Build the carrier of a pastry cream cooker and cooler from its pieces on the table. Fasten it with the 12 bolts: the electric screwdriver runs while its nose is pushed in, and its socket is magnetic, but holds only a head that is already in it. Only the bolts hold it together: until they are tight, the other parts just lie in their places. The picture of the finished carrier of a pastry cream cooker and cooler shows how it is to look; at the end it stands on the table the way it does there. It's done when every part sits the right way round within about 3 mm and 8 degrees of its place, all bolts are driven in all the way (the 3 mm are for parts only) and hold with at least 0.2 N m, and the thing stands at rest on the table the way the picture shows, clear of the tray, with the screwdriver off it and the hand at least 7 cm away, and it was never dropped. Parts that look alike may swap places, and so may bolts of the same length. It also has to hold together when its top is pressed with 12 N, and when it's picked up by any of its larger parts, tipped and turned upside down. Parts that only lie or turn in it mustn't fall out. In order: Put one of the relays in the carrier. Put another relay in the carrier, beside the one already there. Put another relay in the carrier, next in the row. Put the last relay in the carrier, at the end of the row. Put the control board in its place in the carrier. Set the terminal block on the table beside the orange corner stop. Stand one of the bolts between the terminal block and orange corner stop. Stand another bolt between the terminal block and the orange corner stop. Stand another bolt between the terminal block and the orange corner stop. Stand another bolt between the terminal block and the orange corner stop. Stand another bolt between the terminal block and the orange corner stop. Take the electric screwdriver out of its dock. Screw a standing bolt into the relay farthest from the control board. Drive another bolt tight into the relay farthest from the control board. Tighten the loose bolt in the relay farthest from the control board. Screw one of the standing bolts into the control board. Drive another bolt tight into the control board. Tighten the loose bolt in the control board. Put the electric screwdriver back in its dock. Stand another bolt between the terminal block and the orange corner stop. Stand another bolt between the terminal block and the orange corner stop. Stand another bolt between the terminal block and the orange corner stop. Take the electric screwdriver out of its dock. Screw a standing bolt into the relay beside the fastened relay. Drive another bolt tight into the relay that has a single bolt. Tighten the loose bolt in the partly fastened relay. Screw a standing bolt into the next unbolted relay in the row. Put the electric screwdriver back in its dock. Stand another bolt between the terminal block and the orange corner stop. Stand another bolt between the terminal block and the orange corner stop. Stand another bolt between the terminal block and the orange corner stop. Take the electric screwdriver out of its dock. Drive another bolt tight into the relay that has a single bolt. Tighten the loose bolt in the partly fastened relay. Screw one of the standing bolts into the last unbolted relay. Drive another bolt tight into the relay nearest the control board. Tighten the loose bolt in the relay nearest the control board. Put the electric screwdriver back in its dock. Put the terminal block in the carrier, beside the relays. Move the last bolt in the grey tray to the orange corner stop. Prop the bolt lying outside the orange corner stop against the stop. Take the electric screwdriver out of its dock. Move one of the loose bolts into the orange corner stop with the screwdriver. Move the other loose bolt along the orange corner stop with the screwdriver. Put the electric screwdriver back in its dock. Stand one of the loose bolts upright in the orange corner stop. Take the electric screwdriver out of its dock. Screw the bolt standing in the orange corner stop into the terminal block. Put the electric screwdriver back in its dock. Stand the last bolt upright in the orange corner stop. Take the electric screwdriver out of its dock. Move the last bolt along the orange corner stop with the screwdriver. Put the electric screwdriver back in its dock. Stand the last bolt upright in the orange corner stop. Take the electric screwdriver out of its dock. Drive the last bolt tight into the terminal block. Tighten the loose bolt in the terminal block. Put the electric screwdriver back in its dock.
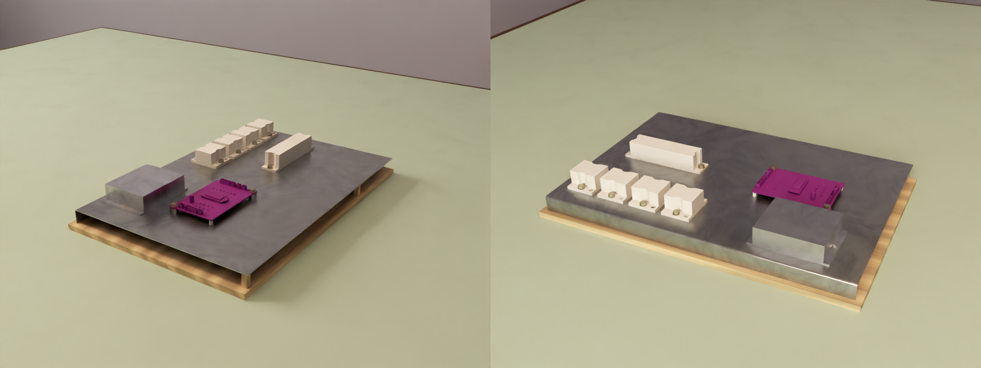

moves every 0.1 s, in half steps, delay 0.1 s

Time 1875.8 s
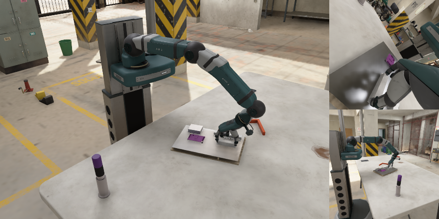C527 R567686524506599515408500538046t515505624i515587626m506545563e531584550

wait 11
Rt500505500i500496500
Rt500501500i500499500
R500498500t500498500i500502500
Rt500498500i500502500
hold
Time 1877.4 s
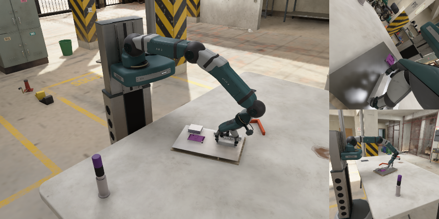C527 R567685524506599515408500538048t515504624i515588625m506545563e531584550

hold
Rt500497500i500503500
hold
Rt500498500m500500501
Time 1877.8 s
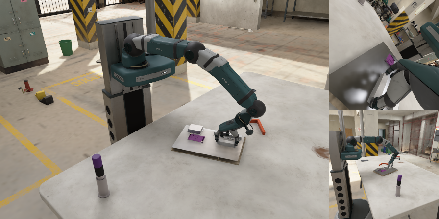C527 R567685524506599515408500538051t515502624i515591626m506545563e531583550

Rm500499505
Rt500494500i500506500m500499506
R499498499m500500506
Ri500505500m500500506
Rm500500505
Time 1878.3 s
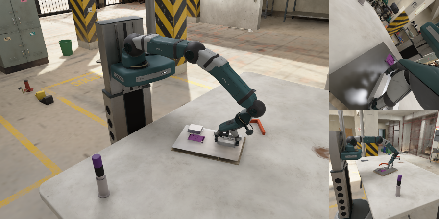C527 R567685523506599515408500538059t515497624i515597626m506544568e531583550

Rm500499504
hold
Rm500500501
hold
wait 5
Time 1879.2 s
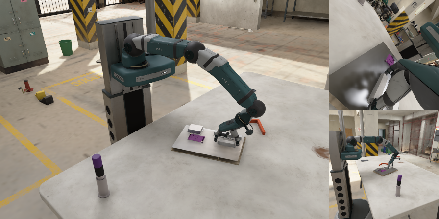C527 R567685523506599515408500538061t515495624i515598626m506544574e531583550

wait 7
R500498500
R500486500
R497472503500498497500
R495468514498492487500
R490472532496482478500
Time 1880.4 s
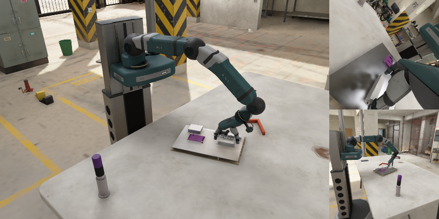C527 R567681524508599515407502537061t515495624i515598626m506544574e531579550

R484478550494472465500
R479484559491466459500
R479488559489466461500
R482492551490468467500
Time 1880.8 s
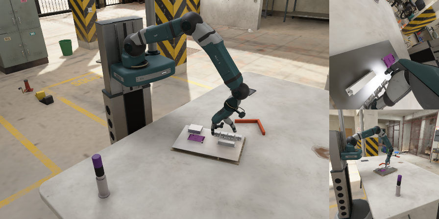C527 R565677535531594513405529516061t515495624i515598626m506544574e528554556

R487494539493474475500
R493496526495484485500
R496498513497492492500
R497500503
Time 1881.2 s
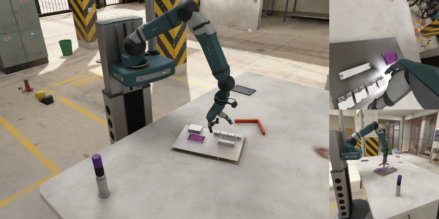C527 R563676543545588514411545498061t515495624i515598626m506544574e524541563

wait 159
Rt500499500i500502500
Rt500496500i500505499
Rt500494499i500506498
Rt500494499i500505499
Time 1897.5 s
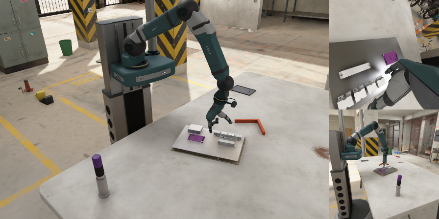C527 R563676543544588514411545498065t515492624i515602625m506544574e524541562

hold
hold
hold
hold
hold
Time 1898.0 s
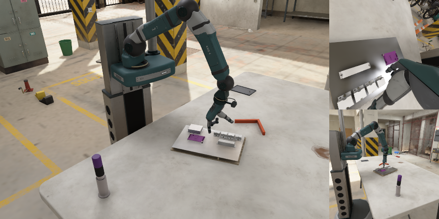C527 R563676543544588514411545498072t515488623i515605623m506544574e524541562

hold
Rt500503501i500498501
Rt500516501i500483499
Ri500482498
Rt500513499i500486496
Rt500508494i501487483
Rt500510487i501489485
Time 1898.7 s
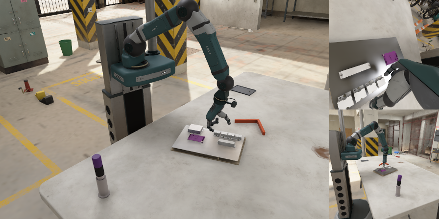C527 R563676543544588514411545498047t515503624i515587622m506544574e524541562

Rt501510484i502490488
Rt501509487i501491497
Rt501512493i501488500
Rt501510497i501488500
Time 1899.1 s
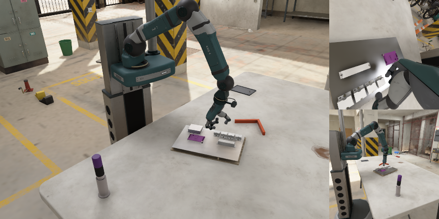C527 R563676543544588514411545498027t516516608i517572608m506544574e524541562

Rt501512499i501489500
Ri501495500
Ri501496500
Rt500506500i500498500
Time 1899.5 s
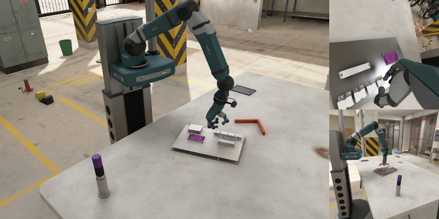C527 R563676543544588514411545498010t517528606i518561608m506544574e524541562

Rt500501500i500497499
Rt500503497i501492496m500500498
Rt502510494i503487492m500500497
Rt502513493i503486492m500500497
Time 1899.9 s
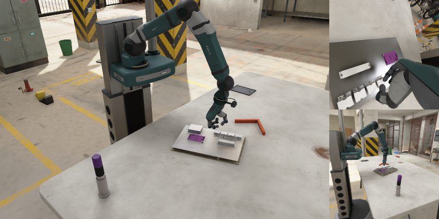C527 R563676543544588514411545498002t517533605i519555606m506544573e524541562

Rt502510496i501493497m500500497
Rt499497503i498509505m500500503
hold
Rt499496503
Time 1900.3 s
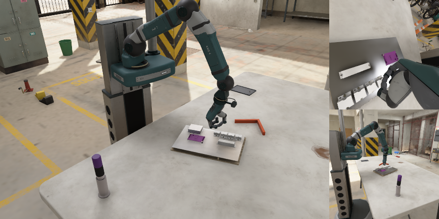C527 R563676543544588514411545498000t518539603i521551604m506544571e524541562

Ri498504501
hold
hold
hold
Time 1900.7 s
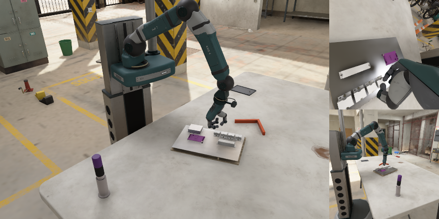C527 R563676543544588514411545498001t517535606i518559607m506544574e524541562

hold
R501500501500498500500
R516500509500486494500
R534500519499472489500
R548498530498458485500
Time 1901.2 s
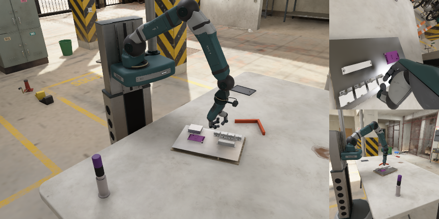C527 R567676545546587519413549488001t517535606i518559607m506544574e525541564

R557496538496446480500
R564496546495442479500
R567498551493442481500
R567502557495442482500
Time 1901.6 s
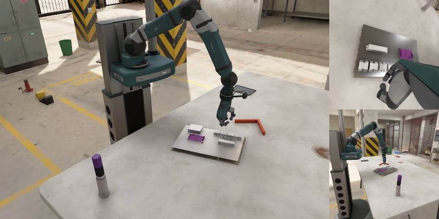C527 R580675555547581536434559454001t517535606i518559607m506544574e528542571

R567502563493442483500
R565502569492444482500
R561502573492446482500
R560500577491446484500
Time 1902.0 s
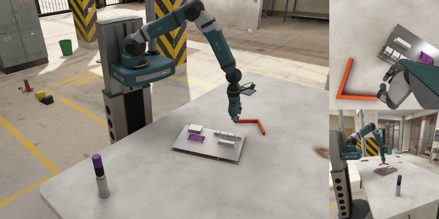C527 R594676571538578550467562429001t517535606i518559607m506544574e533544579

R560498580492446485500
R557500583492448485500
R555502586491450484500
R555500589491450484500
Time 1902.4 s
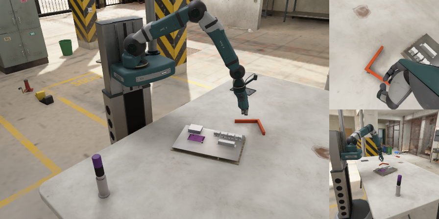C527 R605676586526578557501559419001t517535606i518559607m506544574e536547586

R551500591489450485500
R548498591489450485500
R545498591489452482500
R542500594489454482500
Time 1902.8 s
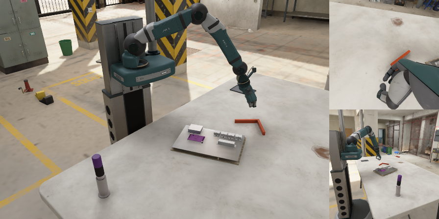C527 R617676608511581558542549424001t517535606i518559607m506544574e539552598

R539502594488454484500
R537500594488454484500
R532500596488456484500
R528500598489456482500
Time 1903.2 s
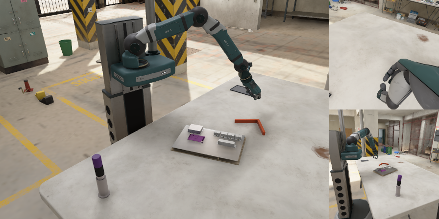C527 R624676626502585553569537438001t517535606i518559607m506544574e541557606

R524502599488456481500
R520504601488456481500
R517508601488458481500
R516514603488458481500
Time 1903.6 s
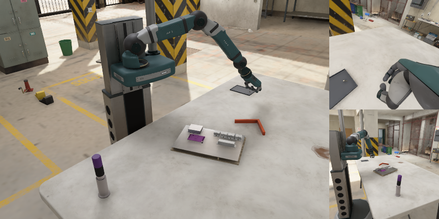C527 R629677649497590543592519465001t517535606i518559607m506544574e541565618

R511520601488460481500
R508522593489464482500
R505522579489468482500
R502518561492476485500
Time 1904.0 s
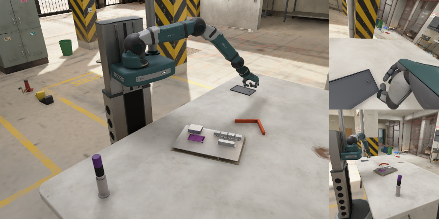C527 R632681667498594534599506489001t517535606i518559607m506544574e541573625

R501512547495484490500
R500506527498492496500
hold
R499500501
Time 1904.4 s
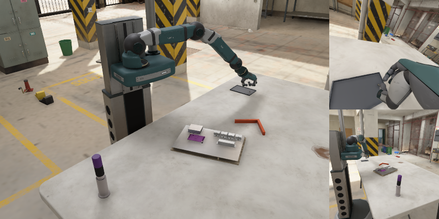C527 R632684675500595531600500499001t517535606i518559607m506544574e540579630

R497500500500500500500
hold
R500498500
hold
B500500498
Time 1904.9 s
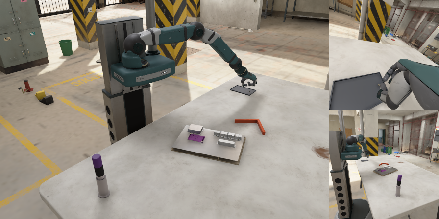C527 R632684675500595531600500499001t517535606i518559607m506544574e540579630

R505500488 B500500488
R513500461500506500500 B500500470
R521500431501512498500 B500500453
R520498418501512498500 B500500444
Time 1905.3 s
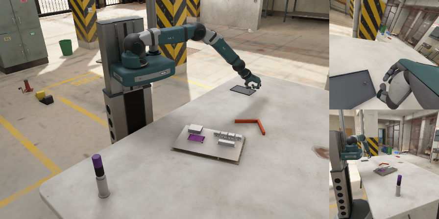C527 R639684652504595531599500487001t517535606i518559607m506544574e542578619

R511500433500510500500 B500500444
R503500468 B500500452
R497500512500498500500 B500500468
R496500555500492500500 B501500488
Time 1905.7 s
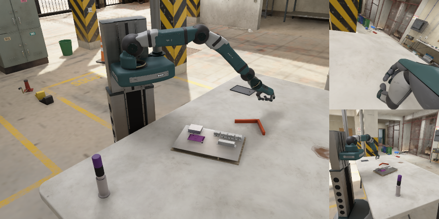C527 R643684619510595530595500470001t517535606i518559607m506544574e543577604

R494500590500486500500 B506500509
R491500607500482500500 B515500528
R486500607500482500500 B524501544
R480500600500484500500 B531502557
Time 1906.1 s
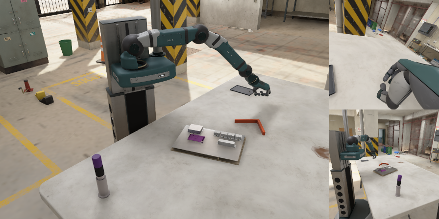C527 R641684642505595530599500484001t517535606i518559607m506544574e543579610

R475498586500486500500 B536502564
R477500563500490500500 B538502566
R487500533 B537502564
R494500510 B533502558
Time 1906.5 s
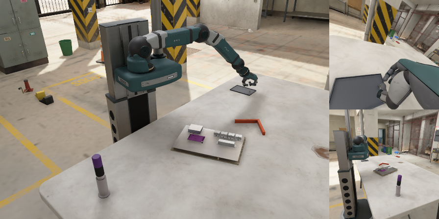C527 R630684681496595531599500515001t517535606i518559607m506544574e545580623

R507500487500502500500 B526501546
R522498462500508500500 B517501530
R538498440500512500500 B508500513
R543498430500512500500
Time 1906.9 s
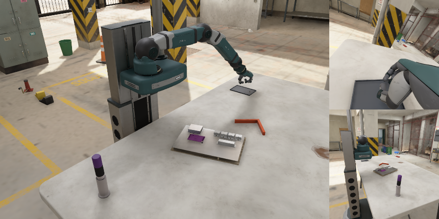C527 R629684686493595530598500521001t517535606i518559607m506544574e548580623

R538500437500512500500
R524500457
R510500478500504500500
R505498490
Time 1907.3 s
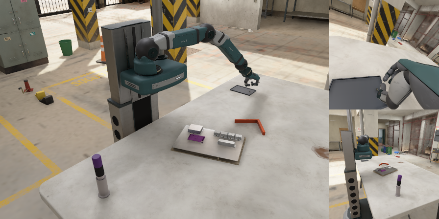C527 R636684675496595531599500514001t517535606i518559607m506544574e552579617

R502498496
hold
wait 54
Rt500501500i500498500
R498510491496496498500t500503499
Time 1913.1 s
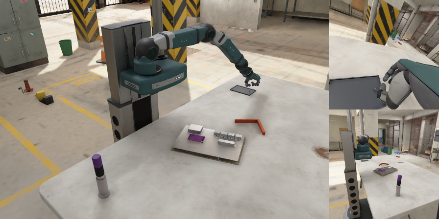C527 R637684674496595531599500513001t517535606i518559607m506544574e552579616

R496524483490492498500t501507498i501495498m500500497
R497530481492492499500t501510496i501492496
R497528487493494501500t501508496i501493496m500500497
R496518493494496500500t499496502i499503502m500500502
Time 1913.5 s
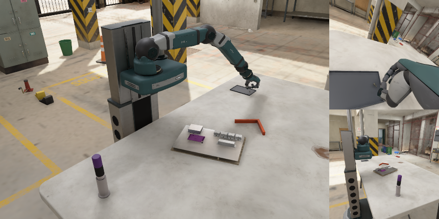C527 R636688671495596526598500518000t518541604i519555606m506544572e552581616

R500506497499498498500i499504503
hold
Rt500497501
hold
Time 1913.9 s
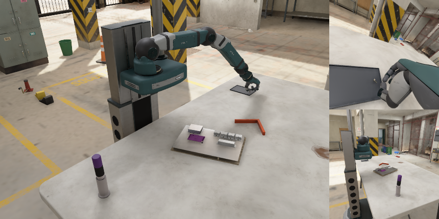C527 R636690670495597524598500519000t517537606i518557608m506544574e553583616

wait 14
R500500503
R502500512500498500500
R504500520500496500500
R504506520500496500500
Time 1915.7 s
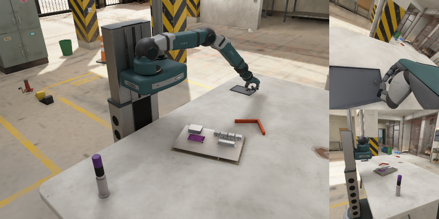C527 R636691673495597524598500521000t517536606i518557608m506544574e552585616

R503512516
R502518509500498500500
R501518504
R498516501
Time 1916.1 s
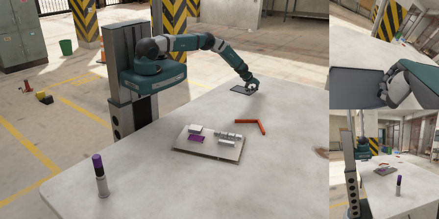C527 R637694675494597523598500522000t517536606i518557608m506544574e552591617

R500512500
R500508500
hold
hold
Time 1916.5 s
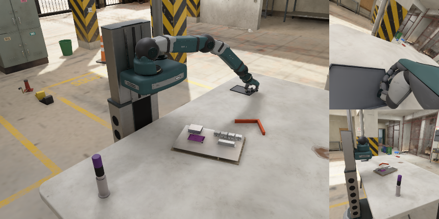C527 R637695675495597524598500522000t517536606i518557608m506544574e551593617

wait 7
Ri500501501
Rt500505500i500496500
R499502498
Ri500495500
Rt500499500i500499500
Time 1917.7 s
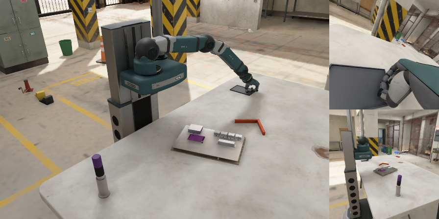C527 R637695675495597524598500522000t517539606i519555608m506544574e551592617

Rt500501499i500498499m500500499
Rm500500497
hold
Ri500498499m500500497
R497502500m500500497
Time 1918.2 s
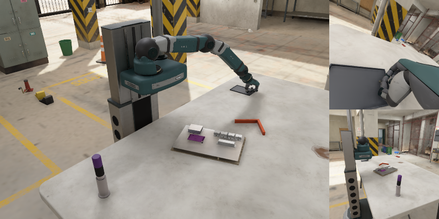C527 R637695675495597524598500522000t517541606i519553607m507544571e552592617

R495502504
R495502507
R496502508500498500500
R498502510
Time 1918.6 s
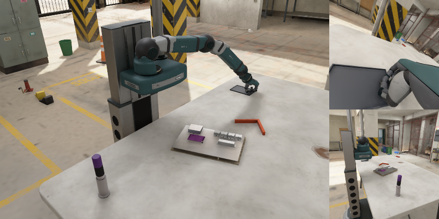C527 R636696676495597524597500522000t517541605i519553607m507544569e551593617

R498502510
R496502508500498500500
Rt501499501i500501500m500500501
R498502501t500496501i499504500m500499503
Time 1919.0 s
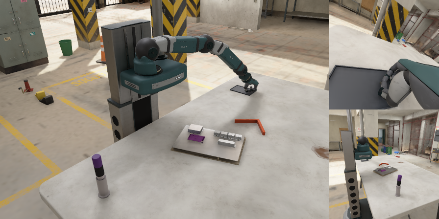C527 R636696678494597523597500524000t517541605i519553607m507544569e551593618

Rt500494501i499506500m500499504
Rt500494501
Rt500494502m500500502
Rt501498501m499501502
